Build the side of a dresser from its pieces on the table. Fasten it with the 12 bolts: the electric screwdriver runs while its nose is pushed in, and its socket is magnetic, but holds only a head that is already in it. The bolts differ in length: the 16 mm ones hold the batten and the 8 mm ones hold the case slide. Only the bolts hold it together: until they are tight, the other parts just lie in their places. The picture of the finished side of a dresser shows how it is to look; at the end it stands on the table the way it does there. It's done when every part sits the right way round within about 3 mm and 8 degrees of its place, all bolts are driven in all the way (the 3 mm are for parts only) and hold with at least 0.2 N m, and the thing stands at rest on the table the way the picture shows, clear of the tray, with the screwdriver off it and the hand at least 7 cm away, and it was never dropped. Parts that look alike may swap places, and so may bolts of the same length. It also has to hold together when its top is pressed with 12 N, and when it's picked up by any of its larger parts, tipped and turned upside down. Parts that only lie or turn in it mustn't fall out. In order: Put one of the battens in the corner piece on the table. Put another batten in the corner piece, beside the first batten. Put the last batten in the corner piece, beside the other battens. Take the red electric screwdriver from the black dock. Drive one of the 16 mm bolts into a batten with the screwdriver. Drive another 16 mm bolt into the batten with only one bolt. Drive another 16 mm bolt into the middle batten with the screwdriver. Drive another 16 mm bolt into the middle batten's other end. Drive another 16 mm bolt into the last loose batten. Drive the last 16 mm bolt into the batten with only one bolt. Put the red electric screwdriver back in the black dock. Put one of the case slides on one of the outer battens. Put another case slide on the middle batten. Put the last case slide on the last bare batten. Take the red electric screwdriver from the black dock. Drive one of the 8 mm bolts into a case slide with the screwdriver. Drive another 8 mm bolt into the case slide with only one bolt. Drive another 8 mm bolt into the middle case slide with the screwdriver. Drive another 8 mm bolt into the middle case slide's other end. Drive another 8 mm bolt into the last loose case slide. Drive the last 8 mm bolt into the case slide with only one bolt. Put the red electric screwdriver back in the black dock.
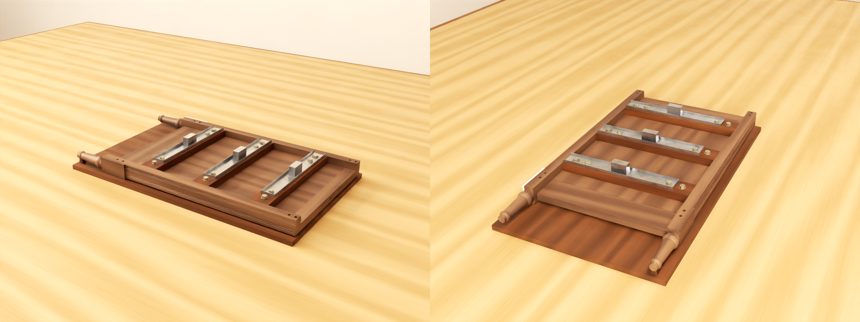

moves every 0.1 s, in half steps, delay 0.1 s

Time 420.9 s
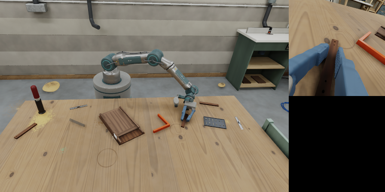C534 R572722497466543416408500538021e522641581

hold
R498496501500500500495
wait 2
R499494503
R499490503
R498484501
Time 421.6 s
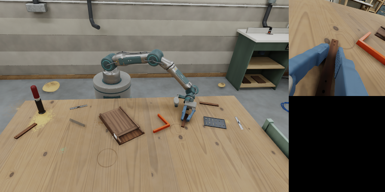C534 R573721497466543417408500538020e522641581

R498480501
R496474502
R496466502
R498470501
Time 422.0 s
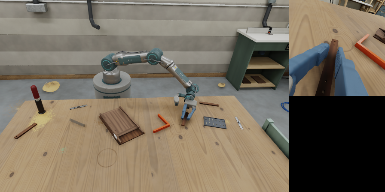C534 R572716497466543416407500538020e521637582

hold
hold
hold
hold
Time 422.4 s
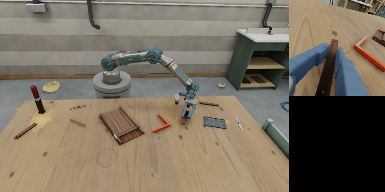C534 R572715496466543417408500538020e520637582

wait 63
R492488501
R480476499500504500500
R459468495500508500500
R438470491500512500500
R417474486500514500500
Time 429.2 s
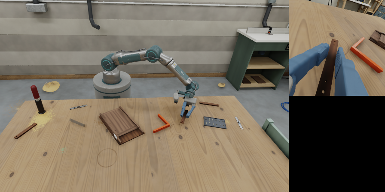C534 R567711496463543418409500541020e517630581

R401478482500518500500
R393480482500518500500
R390484482500518500500
R389486484500518500500
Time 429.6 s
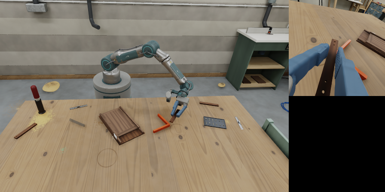C534 R547707492454543422414500551020e509619576

R389490484500518500500
R392492486500516500500
R394496485500516500500
R394498485500516500500
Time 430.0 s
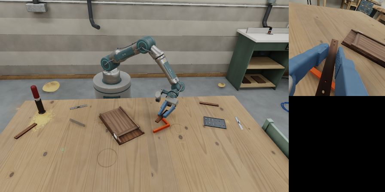C534 R527706488447543427420501559020e503613573

R392500484501518502500
R389500484501518502500
R389502481500516500500
R390502482500516500500
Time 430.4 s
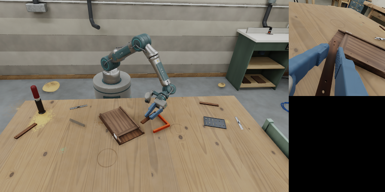C534 R501706484437543435428500570020e492607566

R393502483500516500500
R398504483500516500500
R407506484500516500500
R421510488500516500500
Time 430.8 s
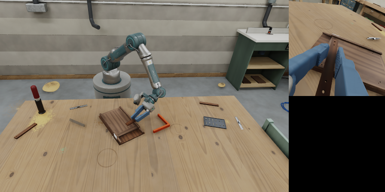C534 R482707481431543442435500576020e486605562

R435512492500514500500
R452512497500510500500
R467514498500506500500
R481512499
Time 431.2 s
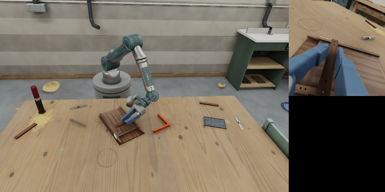C534 R468710478426544449443500582020e481606556

R490506500
hold
hold
hold
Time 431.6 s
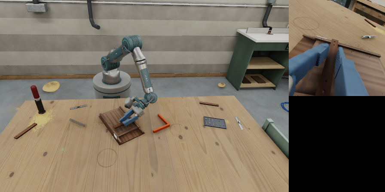C534 R466712478425544450444500583020e480607555

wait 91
R498500496502500497500
R496504492504500493500
R497508493503500492500
R498510499502500494500
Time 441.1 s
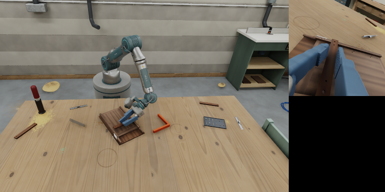C534 R465713477427547451444500583020e479607554

R499510502502500497500
R497510501
R496506499
R491500499
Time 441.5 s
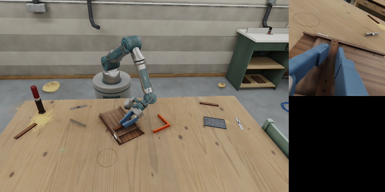C534 R466716477427549451444500583020e479608554

R493498500499500502500
R497498501498500503500
R497500501497500505500
R497502501495500504500
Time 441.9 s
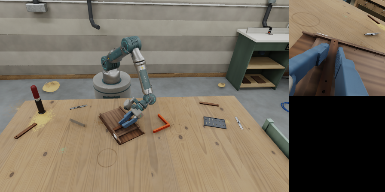C534 R465716476427547451444500583020e480608553

R499502502497500505500
R499502502498500503500
R499502502
R499502502
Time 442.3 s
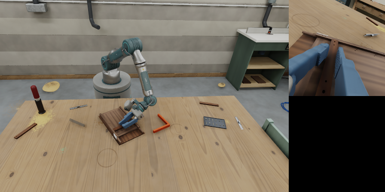C534 R465717476425544450444500583020e481611552

R499502502
R499502502
R499502502500500500500
hold
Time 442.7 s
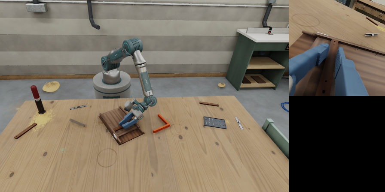C534 R465718476425543450444500583020e481611552

hold
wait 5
R499500502500498500514
R499500502500498500510
hold
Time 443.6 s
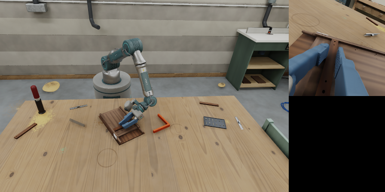C534 R465718477425543450444500583021e481611552

R497500501500500500500
hold
hold
R499496502
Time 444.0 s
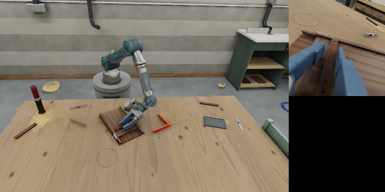C534 R465718477425543450444500583031e482611552

hold
R498492503
R497482505
R497470505
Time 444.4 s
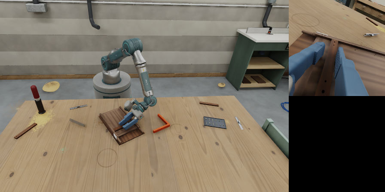C534 R465716477425543450444500583031e481610553

R495466504
R496468502
R497478501
R499488502
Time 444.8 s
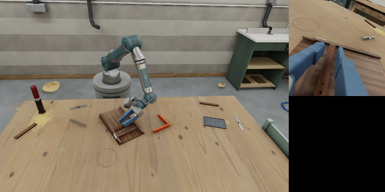C534 R464711477425543450444500583031e479606555

hold
hold
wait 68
R498496503500502500500
R502490516500514500500
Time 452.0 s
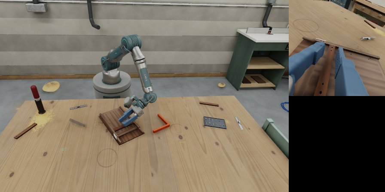C534 R465710477425543450444500583031e479606555

R506484531498528499509
R510482549498540499500
R512484563500548500500
R517488572500554500500
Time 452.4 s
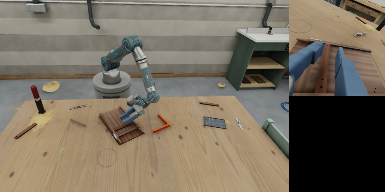C534 R466708483418543463460501591040e481608555

R521492576500556500500
R522494577502554502500
R518496572502550502500
R514496560500542500500
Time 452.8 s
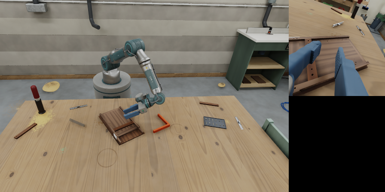C534 R471707498410543497497500600040e485613553

R510496546500534500500
R505496528500520500500
hold
hold
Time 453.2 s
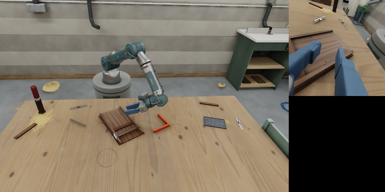C534 R474706507411543518520500598040e486616551

hold
hold
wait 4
B499504500
B498511500
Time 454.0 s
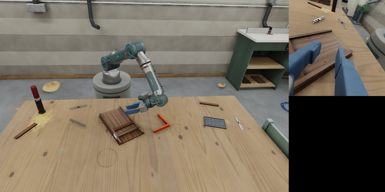C534 R474706507412543518520500598040e486616551

B496518500
B494524500
B493530500
B492537500
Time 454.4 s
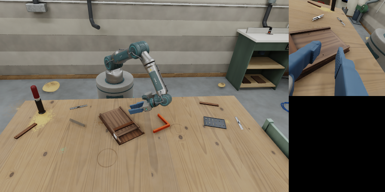C534 R481706510412543518521500598040e492616553

B491543500
B489548500
B488553500
B487557500
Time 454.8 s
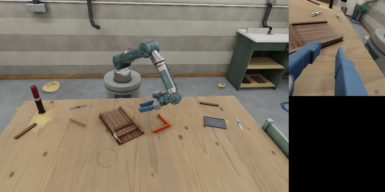C534 R502706517412543518521500598040e515616561

B486562500
B485565500
B485568500
B484570500
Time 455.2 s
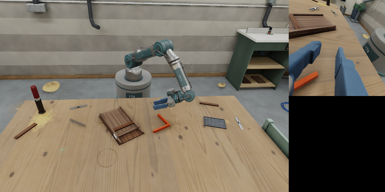C534 R525706524411543518521500598040e534616567

B484573499
B484574499
B484574500
B483573500
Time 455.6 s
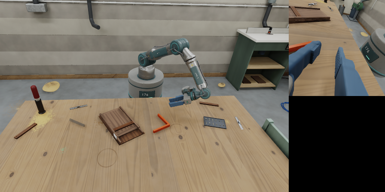C534 R555706533412543519521500598040e563616576

B483573500
B484571500
B484569500
B485566500
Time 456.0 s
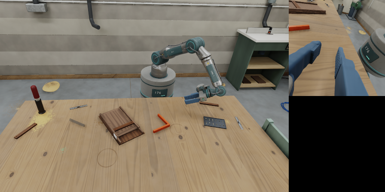C534 R584706543411543519521500598040e593616586

B486564500
B487560500
B488555500
B489550500
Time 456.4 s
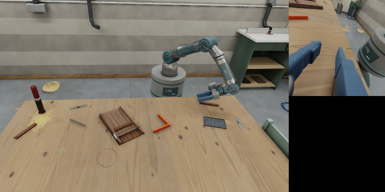C534 R610706551411543519521500598040e619616594

B490545500
B491539500
B492533500
B494526500
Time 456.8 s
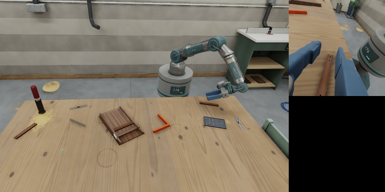C534 R628706557411543519521500598040e638616600

B495520500
B497513500
B499507500
hold
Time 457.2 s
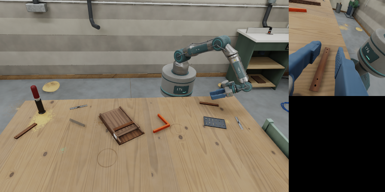C534 R635706559411543519521500598040e647616603

hold
hold
hold
hold
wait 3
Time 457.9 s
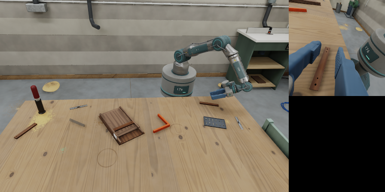C534 R635706559412543519521500598040e648616603

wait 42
R494508499500500500494
R487530495
R484546491
R484544493500500500505
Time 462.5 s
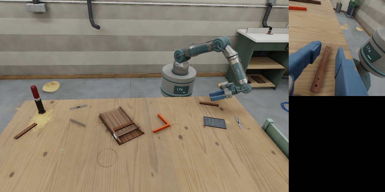C534 R633712558411542519521500598033e648620600

R487534495
R489524496
R491518496
R493514497
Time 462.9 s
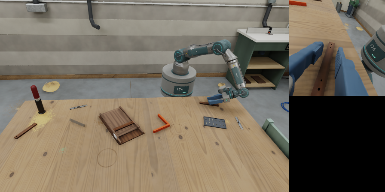C534 R631718557411542519521500598034e648623598

R496510499
R496506499
R496504499
hold
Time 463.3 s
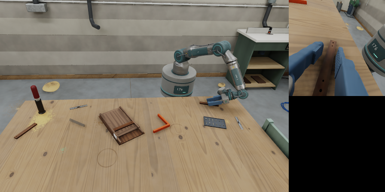C534 R631720556411543519521500598034e648625597

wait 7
R498498502
R498500502
R498502500
R498502500
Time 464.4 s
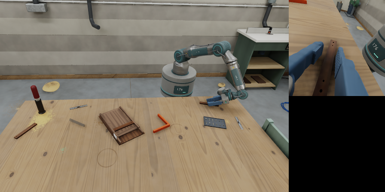C534 R631721556411543519521500598034e648625597

hold
R498500502
hold
R498502500
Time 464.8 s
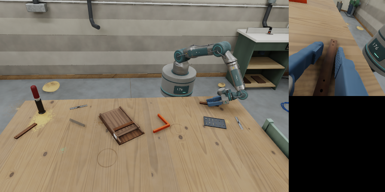C534 R631722556411543519521500598034e648626597

R498502500
R498502500
R498498502
hold
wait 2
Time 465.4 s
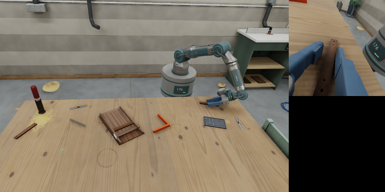C534 R631722556411543519521500598034e648626596

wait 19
R498498500500500500491
R498496500
hold
R498496500500500498491
hold
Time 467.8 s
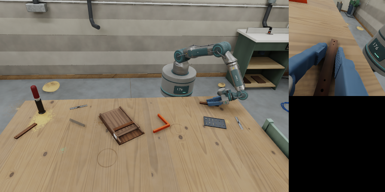C534 R631722555411542519521500598021e648626597

R496498501
hold
R498498500500500500495
hold
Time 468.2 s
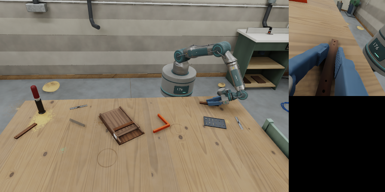C534 R630722555412543519521500598021e648626596

hold
hold
R498496502
R498492502
R498488502
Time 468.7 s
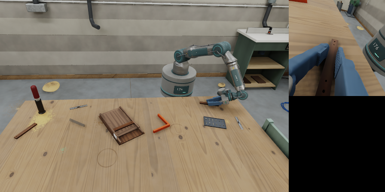C534 R631721555412543519521500598021e648626597

R498484502
R496478503
R498472502
R498468502
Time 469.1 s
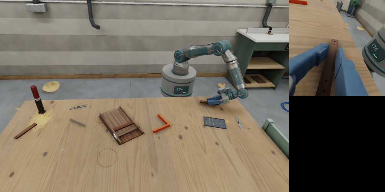C534 R630718556412543519521500598021e647623598

R498478502
hold
hold
hold
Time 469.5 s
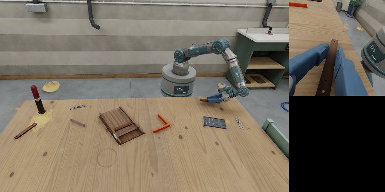C534 R630715556412543519521500598021e647621598

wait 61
R496494499
R485484495498498498500
R467476490495496497500
R448474485493494495500
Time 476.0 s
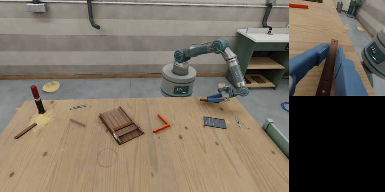C534 R629713555412544517520501598021e646620599

R431478476489492494500
R417482468486490495500
R404484463486488495500
R398488463486486496500
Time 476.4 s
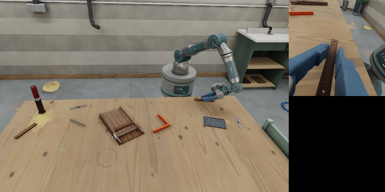C534 R611709548413548507513509599021e634609600

R395488463487486498500
R396490463489486499500
R398490464491488499500
R400490463491488499500
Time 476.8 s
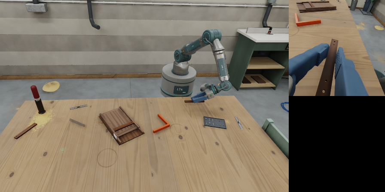C534 R589708540413550495504516599021e622603599

R399490461492486501500
R400490464492486501500
R399490467492486502500
R399492467494486502500
